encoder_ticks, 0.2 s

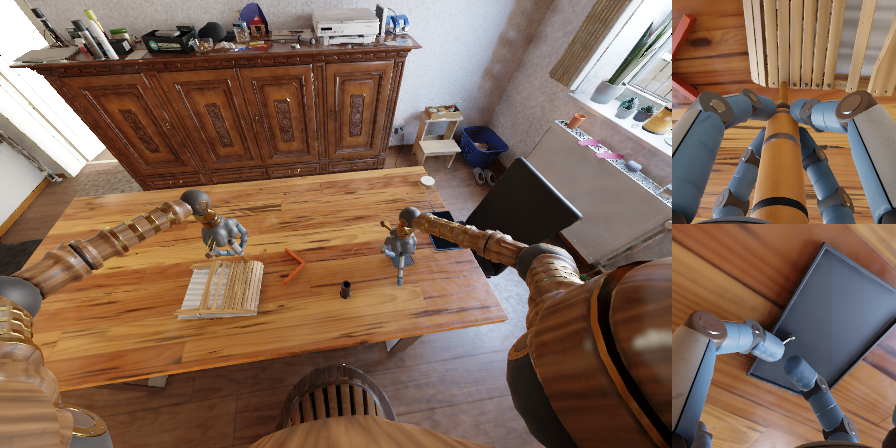R joints 60 58 -111 80 60 -67 134, 631 -371 17, -1 0 -100, -20 -98 0, 9, tips 0 -14 163, 146 0 157, 0 14 163, -144 0 159. L joints 58 70 -105 93 74 -72 -12, 670 313 177, 0 -12 -99, -63 77 -9, 24, tips 0 21 178, 23 0 179, 0 -22 178, -20 0 178. Torso joints 514. Base. Camera 113 -12 992, 61 -9 -79, -14 -99 0
2730,2711,781,2963,2731,1283,3576,9,0,-14,163,146,0,157,0,14,163,-144,0,159,2709,2844,852,3107,2886,1225,1912,24,0,21,178,23,0,179,0,-22,178,-20,0,178,514,0,0,2048

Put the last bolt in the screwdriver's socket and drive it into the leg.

2718,2707,776,2941,2732,1300,3578,9,0,-14,163,146,0,158,0,14,163,-147,0,157,2757,2822,869,3076,2960,1260,1806,9,0,0,166,-10,1,159,0,8,159,10,0,158,515,0,0,2048
